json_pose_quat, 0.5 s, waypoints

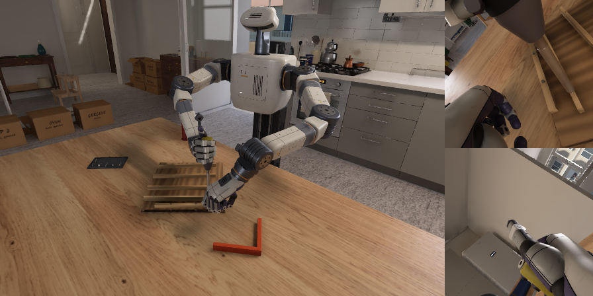R 676 208 240, 3 97 23, 97 -8 22, 0, tips 68 94 79, 22 50 89, 5 45 84, -11 42 81, -29 46 76. L 725 237 42, 0 0 -100, -76 65 0, 3, tips 17 -34 107, 19 -60 108, 6 -43 74, -10 -40 66, -21 -39 60. Base. Camera 1247 609 564, -74 -52 -43, -58 82 1
{"right": {"position": [0.676, 0.208, 0.240], "rotation": [0.478, -0.391, -0.480, -0.623], "gripper": 0.000, "thumb": [0.068, 0.094, 0.079], "index": [0.022, 0.050, 0.089], "middle": [0.005, 0.045, 0.084], "ring": [-0.011, 0.042, 0.081], "little": [-0.029, 0.046, 0.076]}, "left": {"position": [0.725, 0.237, 0.042], "rotation": [0.001, -0.421, 0.907, 0.000], "gripper": 0.003, "thumb": [0.017, -0.034, 0.107], "index": [0.019, -0.060, 0.108], "middle": [0.006, -0.043, 0.074], "ring": [-0.010, -0.040, 0.066], "little": [-0.021, -0.039, 0.060]}, "base": [0.000, 0.000, 0.000]}

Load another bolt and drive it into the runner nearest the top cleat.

{"right": {"position": [0.676, 0.208, 0.239], "rotation": [0.477, -0.392, -0.481, -0.622], "thumb": [0.065, 0.095, 0.081], "index": [0.022, 0.049, 0.085], "middle": [0.005, 0.045, 0.079], "ring": [-0.011, 0.041, 0.075], "little": [-0.029, 0.047, 0.075]}, "left": {"index": [0.018, -0.060, 0.108], "middle": [0.006, -0.044, 0.074]}}
